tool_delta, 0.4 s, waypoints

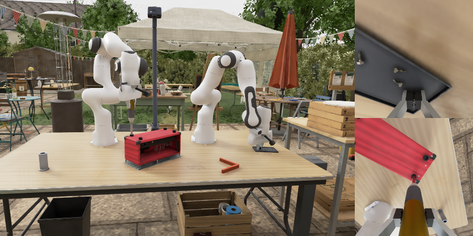R -245 195 1306, 2 100 -1, -28 -1 -96, 34. L 563 506 1579, -3 100 6, -85 0 -52, 2. Camera 1281, 0 19 98, 100 -2 0

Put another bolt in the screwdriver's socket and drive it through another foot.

R500499505500501500490 L500500500500500500503
